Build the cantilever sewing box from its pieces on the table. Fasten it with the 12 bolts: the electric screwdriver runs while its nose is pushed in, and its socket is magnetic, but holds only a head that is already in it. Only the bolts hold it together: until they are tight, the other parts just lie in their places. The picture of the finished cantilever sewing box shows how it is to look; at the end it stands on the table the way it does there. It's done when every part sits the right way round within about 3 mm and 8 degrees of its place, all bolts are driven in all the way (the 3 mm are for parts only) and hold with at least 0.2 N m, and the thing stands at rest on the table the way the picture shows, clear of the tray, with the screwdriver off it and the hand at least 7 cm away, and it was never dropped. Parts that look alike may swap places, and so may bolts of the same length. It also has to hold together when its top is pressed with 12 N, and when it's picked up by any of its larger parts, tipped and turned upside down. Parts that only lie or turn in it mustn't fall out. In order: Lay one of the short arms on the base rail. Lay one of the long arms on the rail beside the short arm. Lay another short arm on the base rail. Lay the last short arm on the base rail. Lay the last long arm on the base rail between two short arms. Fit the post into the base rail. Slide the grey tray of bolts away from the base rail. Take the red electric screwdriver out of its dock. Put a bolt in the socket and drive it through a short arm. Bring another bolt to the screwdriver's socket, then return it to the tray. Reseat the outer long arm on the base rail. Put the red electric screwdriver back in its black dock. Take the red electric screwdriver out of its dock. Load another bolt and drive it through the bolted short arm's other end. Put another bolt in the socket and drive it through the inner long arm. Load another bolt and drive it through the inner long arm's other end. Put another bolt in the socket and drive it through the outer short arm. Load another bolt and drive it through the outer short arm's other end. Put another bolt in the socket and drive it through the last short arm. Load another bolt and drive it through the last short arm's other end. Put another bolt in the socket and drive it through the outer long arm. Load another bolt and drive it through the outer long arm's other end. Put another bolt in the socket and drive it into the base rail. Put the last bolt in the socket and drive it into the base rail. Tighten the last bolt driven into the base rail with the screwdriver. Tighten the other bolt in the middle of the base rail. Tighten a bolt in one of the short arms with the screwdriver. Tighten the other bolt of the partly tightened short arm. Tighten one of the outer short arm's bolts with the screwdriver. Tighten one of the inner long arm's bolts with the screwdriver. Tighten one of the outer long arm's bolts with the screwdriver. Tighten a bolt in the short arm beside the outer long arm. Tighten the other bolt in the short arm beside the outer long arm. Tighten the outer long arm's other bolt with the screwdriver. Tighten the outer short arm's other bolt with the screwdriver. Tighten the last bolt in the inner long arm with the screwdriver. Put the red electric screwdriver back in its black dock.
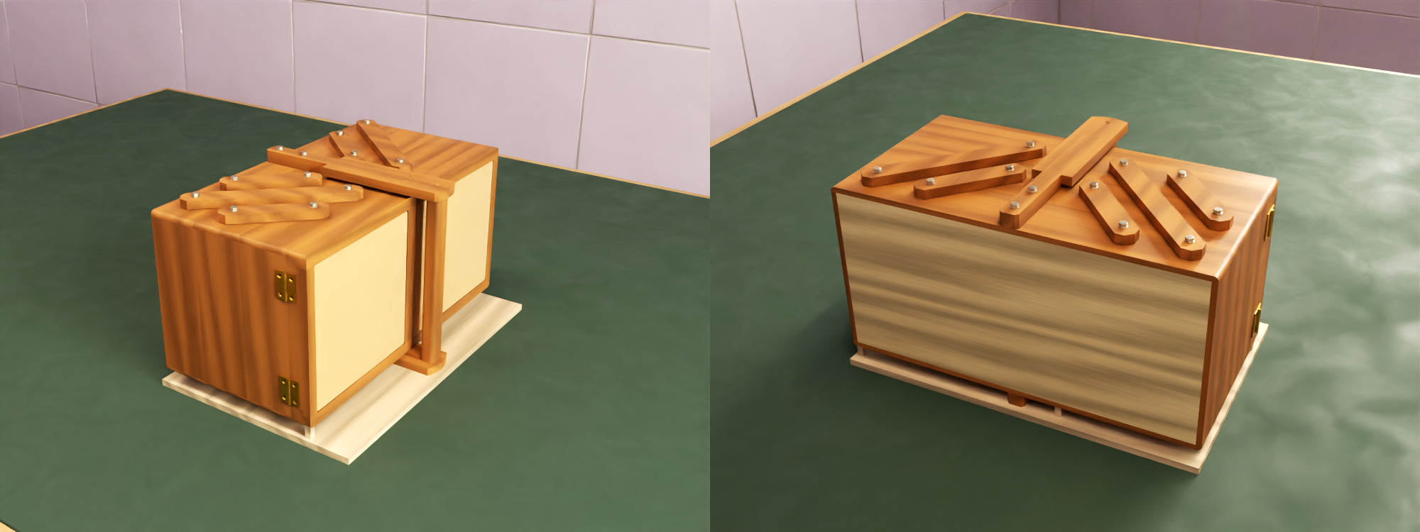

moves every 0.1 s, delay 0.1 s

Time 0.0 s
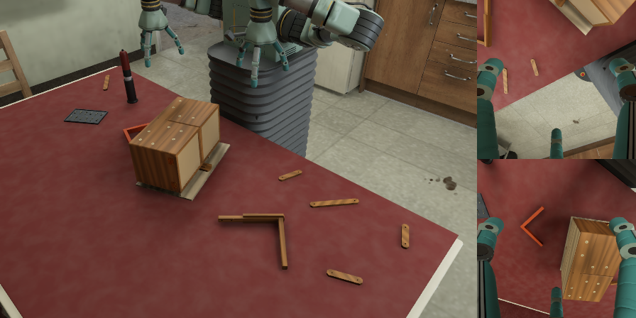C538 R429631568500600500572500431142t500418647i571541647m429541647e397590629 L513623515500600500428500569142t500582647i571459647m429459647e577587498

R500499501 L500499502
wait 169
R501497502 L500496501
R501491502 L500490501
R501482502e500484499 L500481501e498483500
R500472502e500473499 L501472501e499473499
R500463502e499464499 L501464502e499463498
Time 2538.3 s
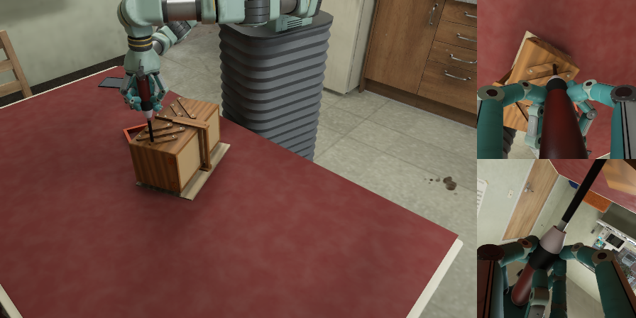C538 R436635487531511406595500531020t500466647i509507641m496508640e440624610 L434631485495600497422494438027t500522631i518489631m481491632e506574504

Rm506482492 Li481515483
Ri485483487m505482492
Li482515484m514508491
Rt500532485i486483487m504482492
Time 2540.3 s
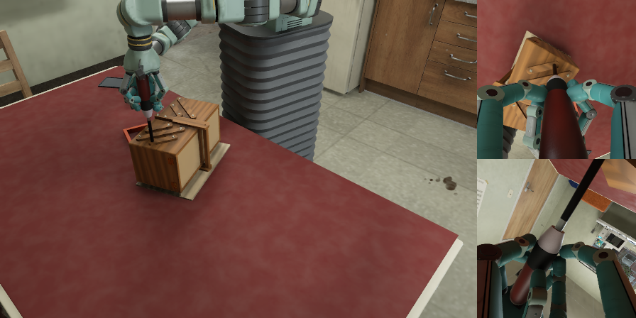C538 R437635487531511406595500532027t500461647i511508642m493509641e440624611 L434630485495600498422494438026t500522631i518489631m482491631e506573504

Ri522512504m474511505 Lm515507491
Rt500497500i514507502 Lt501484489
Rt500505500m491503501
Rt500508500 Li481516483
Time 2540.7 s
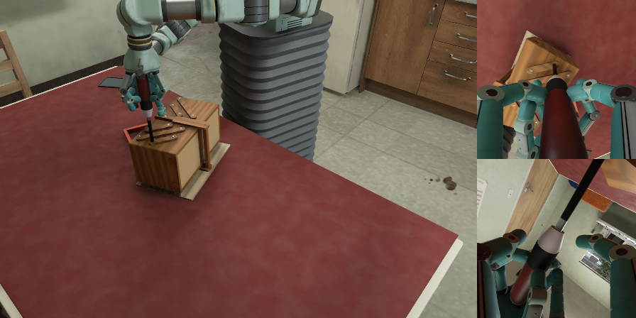C538 R437635488531511406595500531070t500448646i533520646m467520646e440624611 L434630485495600498422494438026t500522631i518490631m482491632e506573504

Rt500507500i502501500
hold
hold
hold
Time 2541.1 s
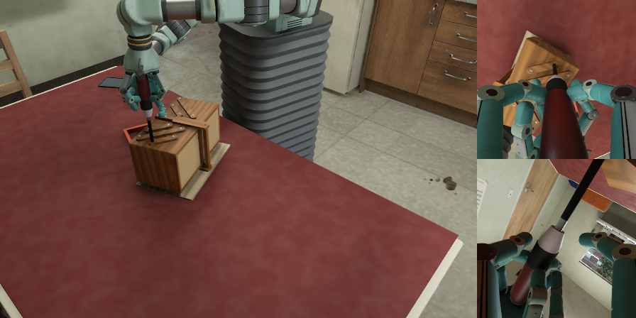C538 R437635488531511406595500531069t500456647i536521646m464521646e440624611 L434630485495600498422494438026t500523632i518490631m482491632e506573504

hold
hold
hold
hold
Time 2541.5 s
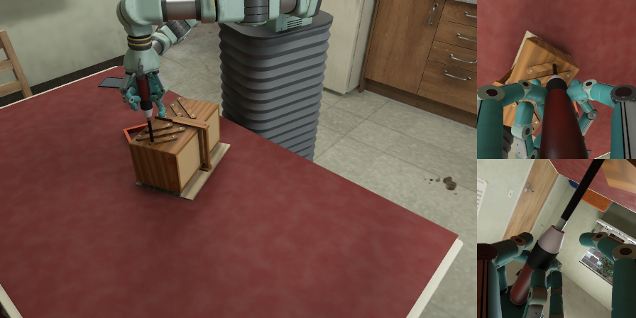C538 R437635488531511406595500531069t500457647i537521646m463521646e440624611 L434630485495600498422494438026t500523632i518490631m482491632e506573504

hold
hold
hold
hold
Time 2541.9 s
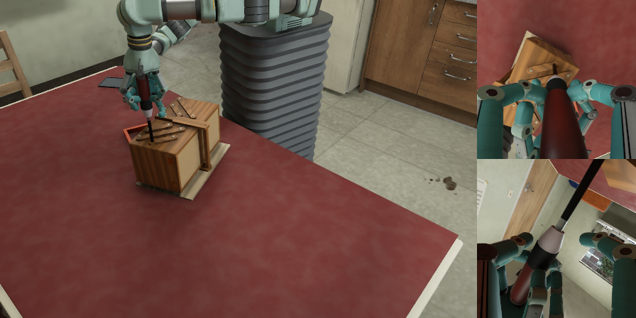C538 R437635488531511406595500531069t500457647i537521646m463521646e440624611 L434630485495600498422494438026t500523632i518490631m482491632e506573504

hold
hold
hold
hold
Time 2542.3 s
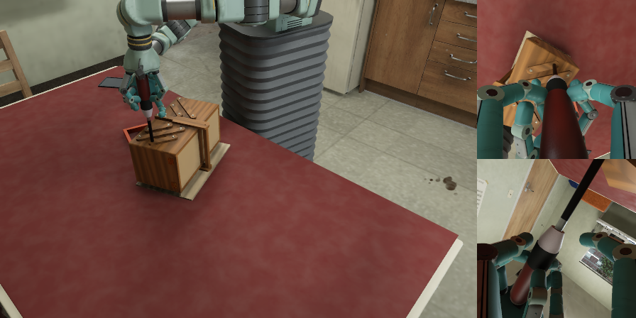C538 R437635488531511406595500531069t500457647i537521646m463521646e440624611 L434630485495600498422494438026t500523632i518490631m482491632e506573504

hold
hold
hold
hold
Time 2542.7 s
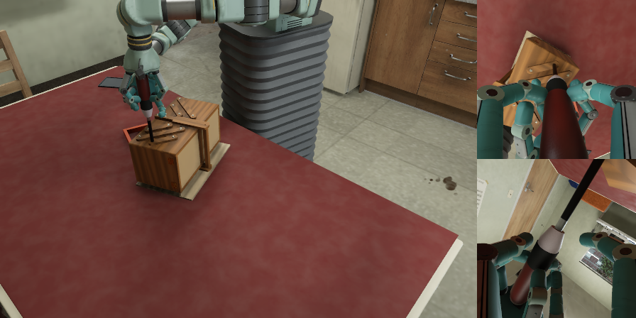C538 R437635488531511406595500531069t500457647i537521646m463521646e440624611 L434630485495600498422494438026t500523632i518490631m482491632e506573504

hold
hold
hold
hold
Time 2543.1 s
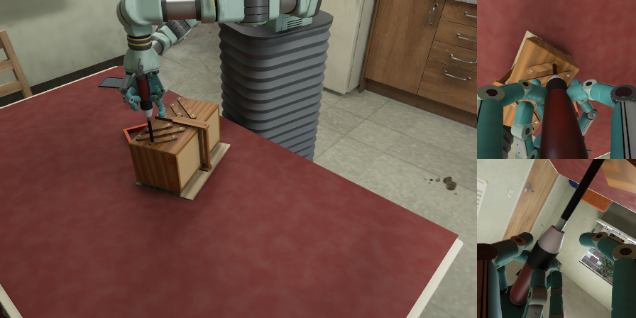C538 R437635488531511406595500531069t500457647i537521646m463521646e440624611 L434630485495600498422494438026t500523632i518490631m482491632e506573504

hold
hold
hold
hold
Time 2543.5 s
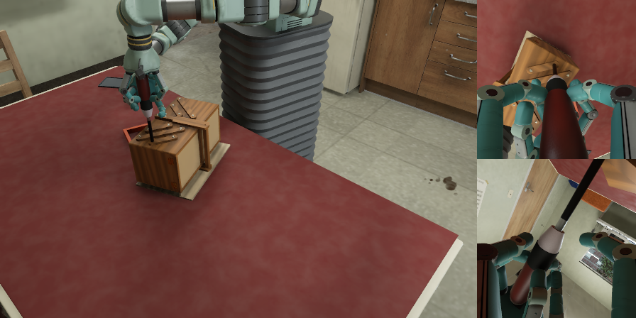C538 R437635488531511406595500531069t500457647i537521646m463521646e440624611 L434630485495600498422494438026t500523632i518490631m482491632e506573504

hold
Lm515506491
hold
hold
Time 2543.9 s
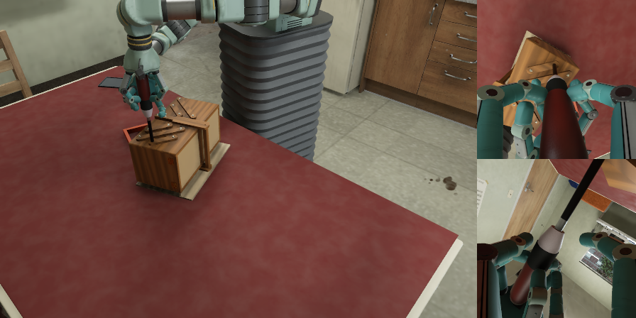C538 R437635488531511406595500531069t500457647i537521646m463521646e440624611 L434630485495600498422494438026t500523632i518490631m482491632e506573504

Li482516484
hold
hold
Li481516483
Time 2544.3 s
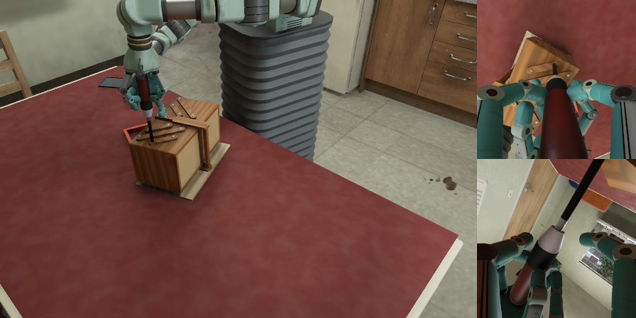C538 R437635488531511406595500531069t500457647i537521646m463521646e440624611 L434630485495600498422494438026t500523632i518490631m482491632e506573504

hold
hold
hold
Li482516484
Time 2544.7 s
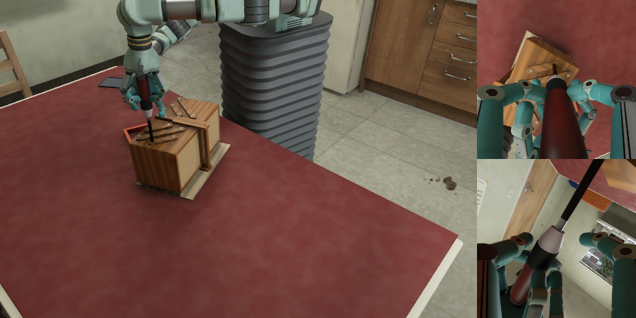C538 R437635488531511406595500531069t500457647i537521646m463521646e440624611 L434630485495600498422494438026t500523632i518490631m482491632e506573504

hold
hold
Li481516483
hold
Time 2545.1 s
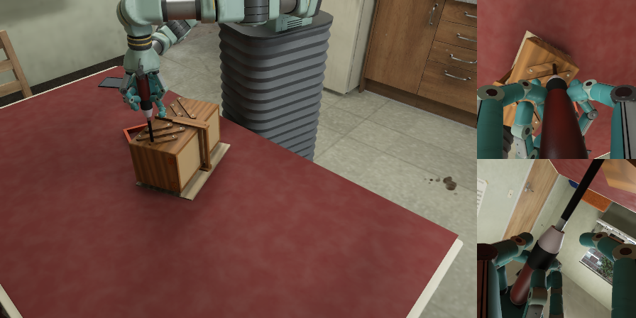C538 R437635488531511406595500531069t500457647i537521646m463521646e440624611 L434630485495600498422494438026t500523632i518490631m482491632e506573504

hold
Li482516484
hold
hold
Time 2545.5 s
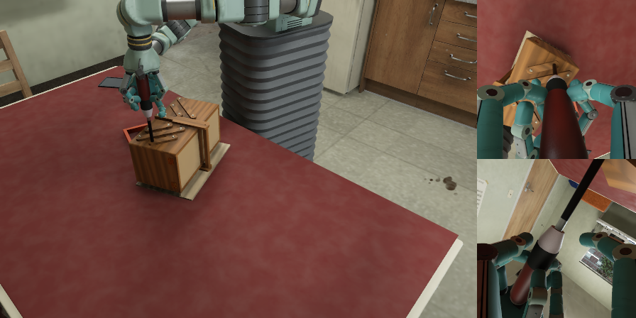C538 R437635488531511406595500531069t500457647i537521646m463521646e440624611 L434630485495600498422494438026t500523632i518490631m482491632e506573504

Li481516483
hold
hold
Li482516484
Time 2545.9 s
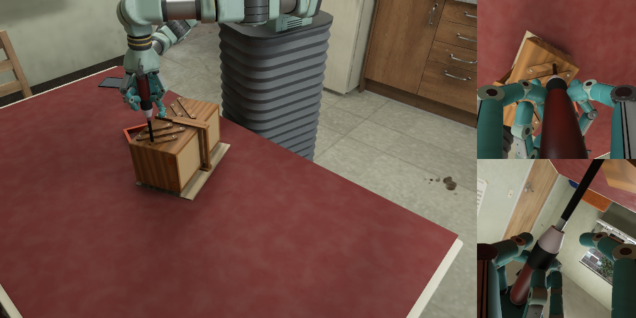C538 R437635488531511406595500531069t500457647i537521646m463521646e440624611 L434630485495600498422494438026t500523632i518490631m482491632e506573504

hold
hold
Li481516483
hold
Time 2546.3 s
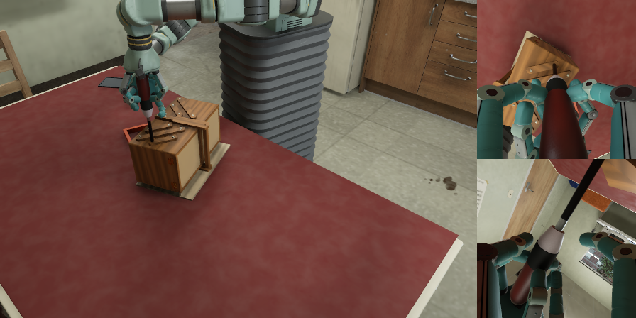C538 R437635488531511406595500531069t500457647i537521646m463521646e440624611 L434630485495600498422494438026t500523632i518490631m482491632e506573504

hold
Li482516484
hold
R500496507 L501499502
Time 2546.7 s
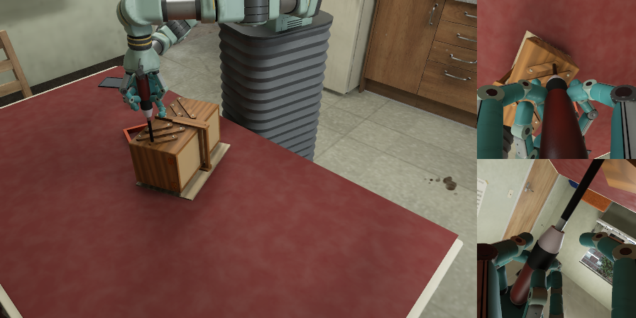C538 R437635488531511406595500531069t500457647i537521646m463521646e440624611 L434630485495600498422494438026t500523632i518490631m482491632e506573504

R497493514 L501496502i481516483
R493488524 L501493502
R489483534 L501489503
R485479541 L499484504i480516482
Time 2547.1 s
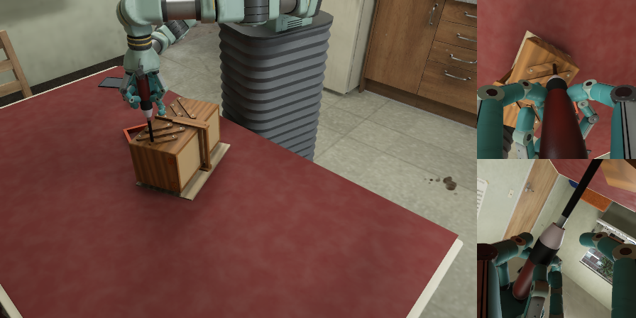C538 R436634490531511406595500531069t500457647i537521646m463521646e437625614 L434630485495600498422495438026t500523632i518490632m482491632e506573505

R483478545 L496479506i480516481m515506490
R478481543 L488480512499500500500
R472487538 L478487518i480516482
R469492531 L472493521
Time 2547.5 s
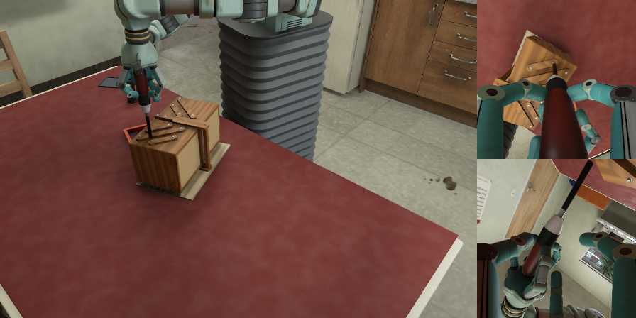C538 R431628501531511406595500531069t500457647i537521646m463521646e427624627 L433626486495600498422495438026t500523632i519490632m483490632e505571506

R471496524 L472496520
R479498517 L480497515
L489497510
Li480515482m515507490
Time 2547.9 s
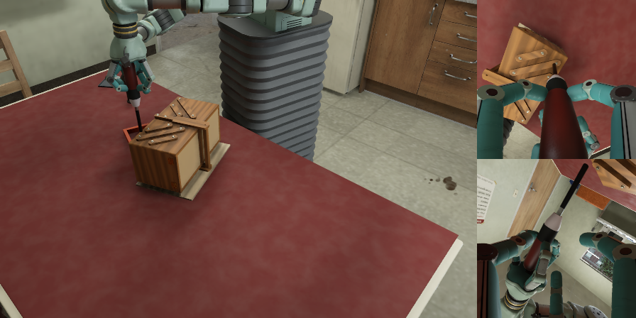C538 R422627509531511406595500531069t500457647i537521646m463521646e423624633 L424625491495600498422495438026t500523632i519490632m483490632e496571513

R501498504500500501500
hold
R501498502
hold
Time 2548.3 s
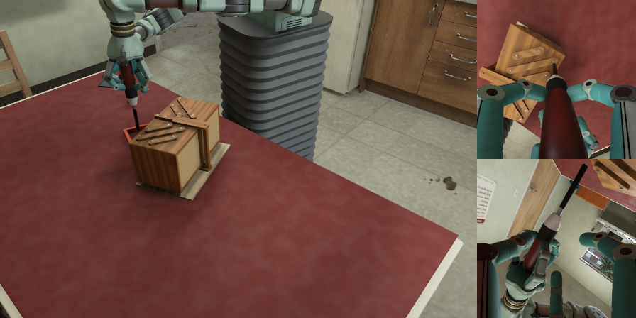C538 R421627510531511406595500531069t500457647i537521646m463521646e423624634 L423625492495600497422495438026t500523632i519490632m483490632e494571514

hold
hold
hold
hold
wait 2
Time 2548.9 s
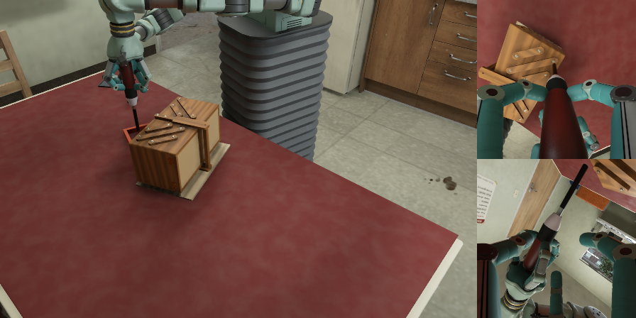C538 R421627510531511406595500531069t500457647i537521646m463521646e422624634 L423625492495600497422495438026t500523632i519490632m483490632e494571514

hold
hold
hold
hold
hold
hold
hold
Lm514508491
hold
Li479515481
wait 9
L502499502500492500500
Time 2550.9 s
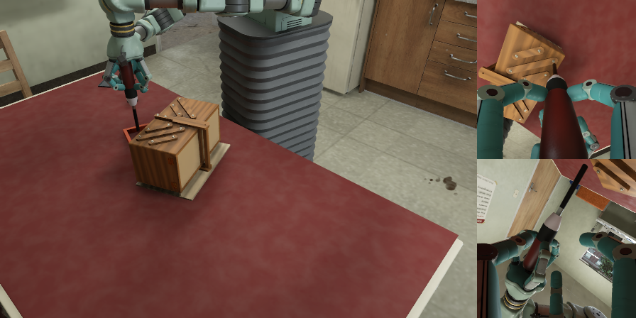C538 R421627510531511406595500531069t500457647i537521646m463521646e422624634 L423625492495600497422495438026t500523632i518490632m482491632e494571514

L502502501500479500500
L502504501500465500500
L503506501499454500500
L503506501499452500500
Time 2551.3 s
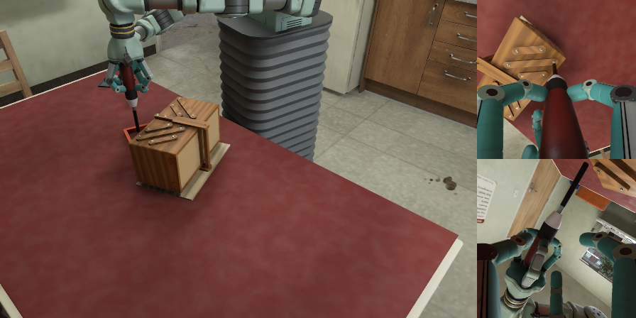C538 R421627510531511406595500531069t500457647i537521646m463521646e422624634 L423626492496600497436495423026t500523632i518490632m482491632e494571514

L504506501499456500500
L503505501500469500500
L503504502500486500500
L502503502500510500500
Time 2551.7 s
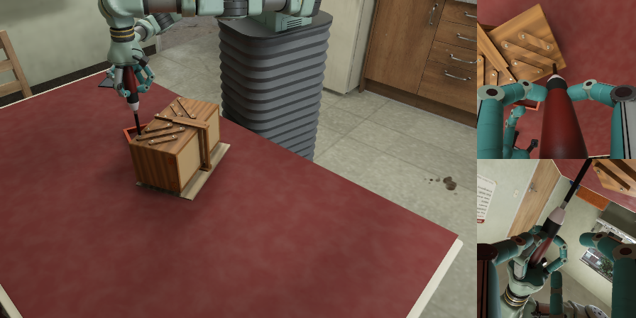C538 R421627510531511406595500531069t500457647i537521646m463521646e422624634 L423628491498600495474494404026t500523632i518490632m482491632e493573515

L502501502500535500500
L503500502500554500500
L504500502500565500500
L503500501500569500500
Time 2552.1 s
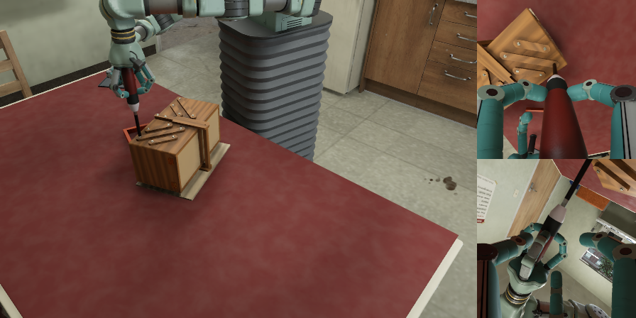C538 R421627511531511406595500531069t500457647i537521646m463521646e422624634 L423629491497600496445495417026t500523632i518490632m482491632e494573514

L503500501500570500500
L502500501500566500500
L502500501500558500500
L502500502500531500500m515508490
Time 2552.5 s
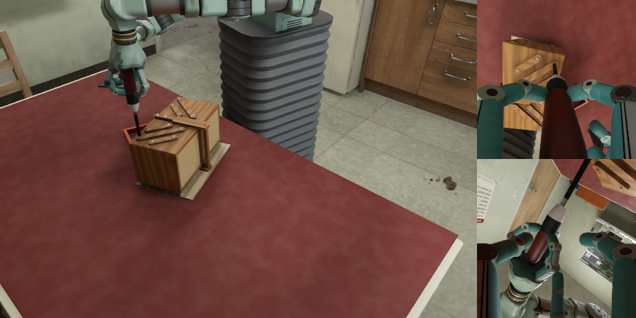C538 R421627510531511406595501532071t500457647i537521646m462525647e423624634 L424629491495600499404495472026t500523632i518490632m482491632e495573513

L502500502500495500500i479514482
L502500502500463500500
L501500502500446500500
L501500502500450500500
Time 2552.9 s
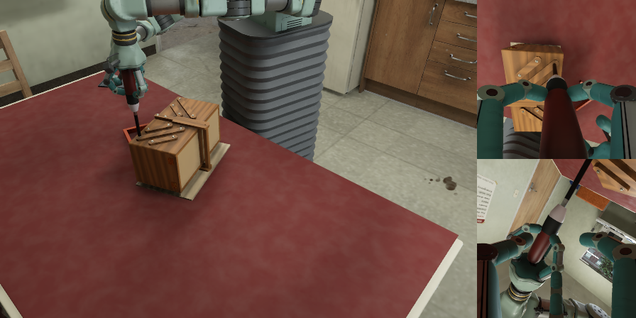C538 R421627510531511406595500531069t500457647i537521646m463521646e423624634 L424629491495600499404495471026t500523632i518490632m482491632e495573513

Rm500501501 L501500504500465500500
hold
hold
hold
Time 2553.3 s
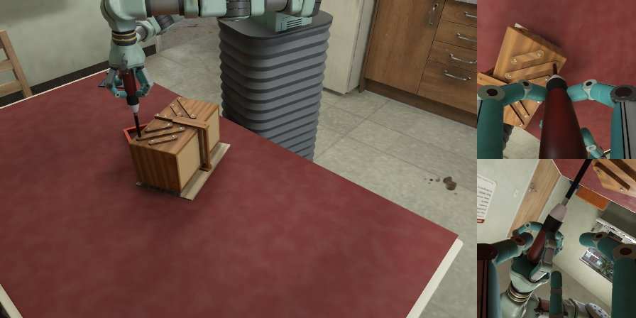C538 R421627510531511406595500531070t500457647i537521646m463521647e423624634 L423629491495600497421495439026t500523632i518490632m482491632e495573513

hold
hold
hold
hold
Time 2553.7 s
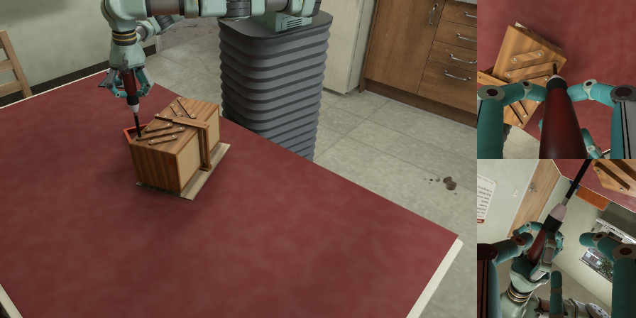C538 R421627510531511406595500531070t500457647i537521646m463521647e423624634 L423629491495600497422495438026t500523632i518490632m482491632e495573513

hold
hold
hold
hold
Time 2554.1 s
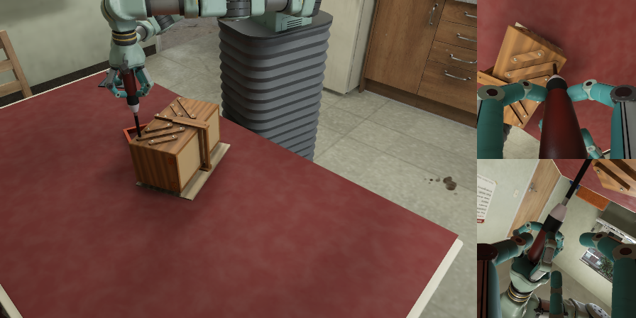C538 R421627510531511406595500531070t500457647i537521646m463521647e423624634 L423629491495600497422495438026t500523632i518490632m482491632e495573513

hold
hold
hold
hold
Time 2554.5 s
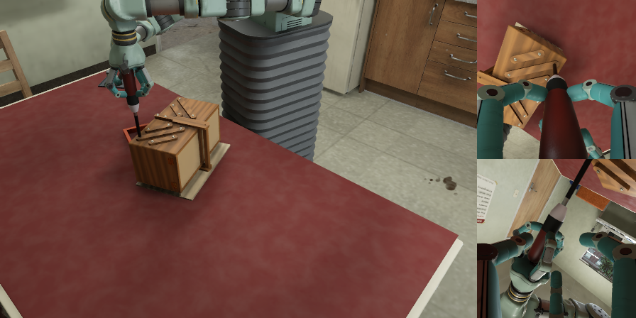C538 R421627510531511406595500531070t500457647i537521646m463521647e423624634 L423629491495600497422495438026t500523632i518490632m482491632e495573513

hold
hold
hold
hold
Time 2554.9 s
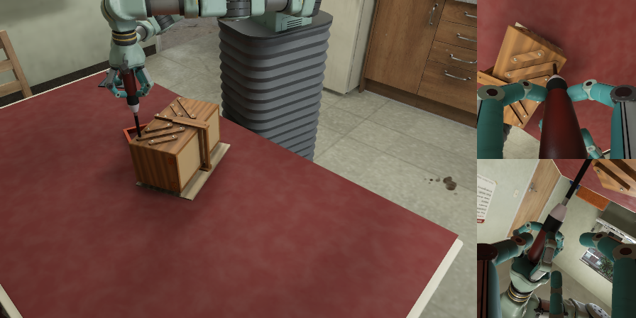C538 R421627510531511406595500531070t500457647i537521646m463521647e423624634 L423629491495600497422495438026t500523632i518490632m482491632e495573513

hold
hold
hold
hold
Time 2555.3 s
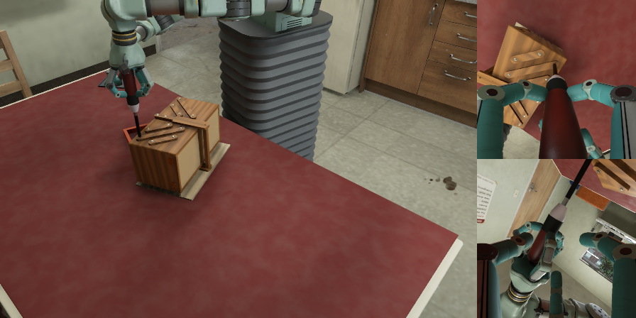C538 R421627510531511406595500531070t500457647i537521646m463521647e423624634 L423629491495600497422495438026t500523632i518490632m482491632e495573513

hold
R502499501
R504501496
R507505489
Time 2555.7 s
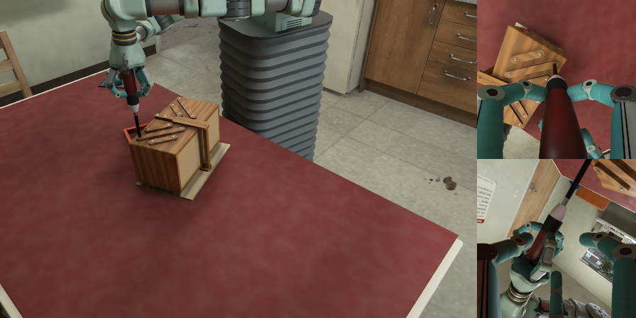C538 R421627510531511406595500531070t500457647i537521646m463521647e423624634 L423629491495600497422495438026t500523632i518490632m482491632e495573513

R510508479 L501501502
R512511472 L501502502
R513512467 L502503502
R513513466m501500500 L502504502
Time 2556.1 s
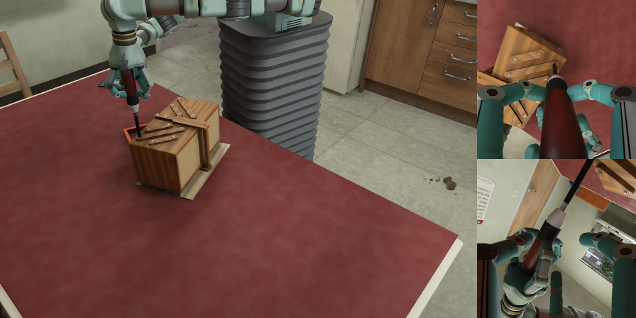C538 R423630504531511406595501532070t500457647i537521646m463521647e426624628 L423630491495600497422495438026t500523632i518490632m482491632e495573513

R511512469t500508499i491495499m510495498
R510509475t500517496i480488494m521488493
R507505485t500526492i469482487m531482487
R504502493t500496501i505503501m494503501
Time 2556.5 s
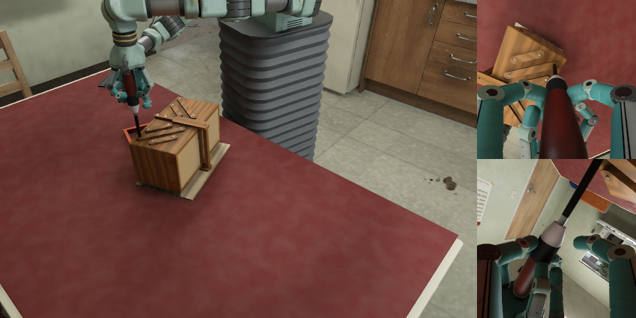C538 R425634494531511406595501531043t500467645i524514644m476514643e434623616 L424630491495600497422495438026t500523632i518490632m482491632e495573513

Rt500490503m484509505
Rt500496503i515507507m484506506
R503498501t500502502i503501502m494502503 Li480513484
Rt500505500m499499502 Li480514483
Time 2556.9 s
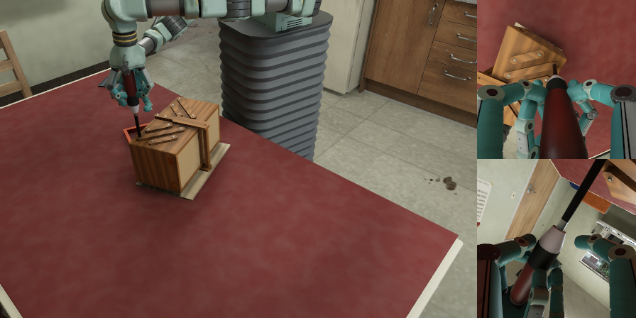C538 R426634493531511406595501531058t500462647i531518647m469519646e437623613 L424630491495600497422495438026t500523632i518490632m482491632e495573513

Rt500505500
Rt500505499m501498501
Rt500506499 Li480513484
Rt500504499i496497500m505496499 Li481513484
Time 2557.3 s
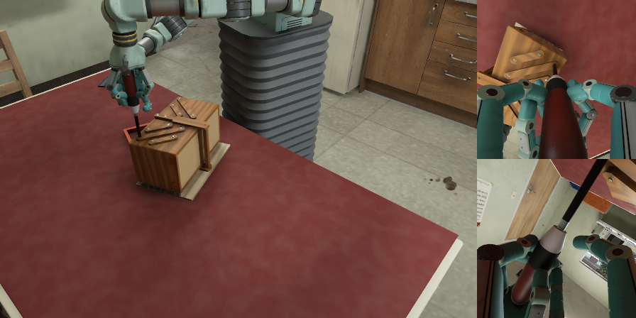C538 R426634493531511406595501531055t500464648i529517647m469519648e436622613 L424630491495600497422495438026t500523632i519490632m482490632e495573513

Rt500503499m507495499
Ri496498500 L501502503
Rt500503499i496498500m506495499
Rt500503499m507495499
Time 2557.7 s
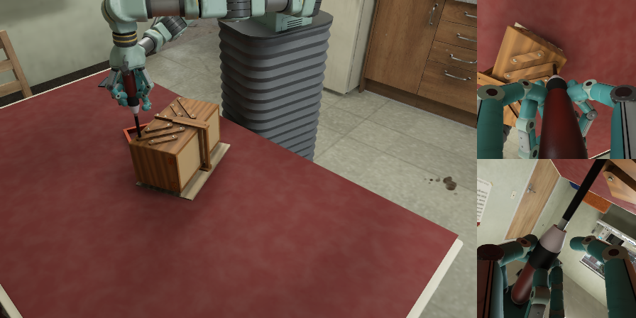C538 R426634493531511406595500532050t500463647i525514647m471518648e437622613 L424630491495600497422494438026t500523632i519490632m483490632e495573513

Rt500502499
Rt500510497i492495496m512492495
Rt500521494i480489490m523486489
Rt500530488i471484481m533479479 Lm514509490
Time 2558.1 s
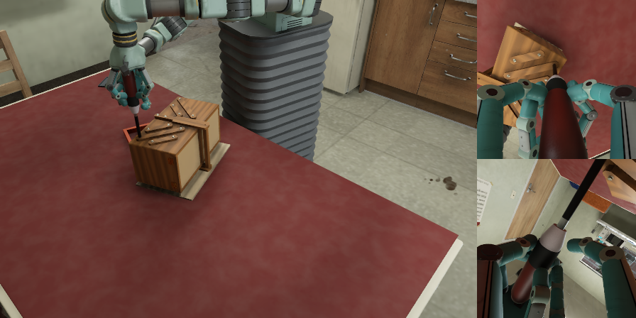C538 R426634493531511406595500532043t500464647i519511645m475517647e437622613 L423630491495600497422495438026t500523632i519490632m483490632e495574513

Rt500530487i476486483m527482482
Rt500532486i480486486m517486489 Li479514482
R503497503t500532486i482485487m509487494
Rt500531486m507487494 L502501502
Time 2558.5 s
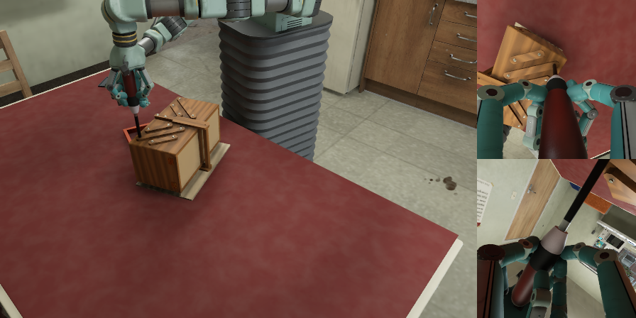C538 R426635493531511406595501531022t500467646i510508641m495509639e437622613 L423630491495600497422495438026t500522632i519490632m482490632e495573513

Rt500530487i483484486 Li480513484
Ri483483485m507486493
Rt500531486i483482485m507485493 L502502502
Rm506485493 L501502502i479513483
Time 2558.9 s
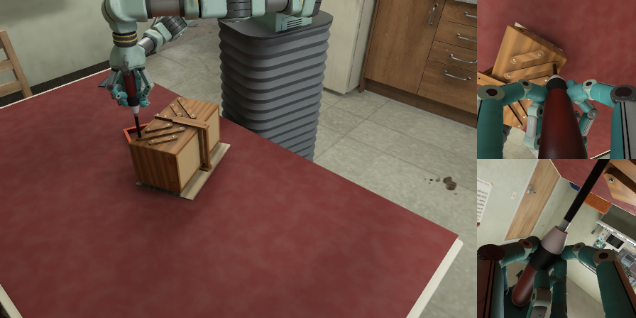C538 R426635493531511406595501531022t500467646i510508641m495509640e437622613 L424630491495600497422494438026t500523632i519490632m483490632e495573513

hold
R503498503i484481485m505485494
L501503502
Rm504485495 Li480512484m514510490
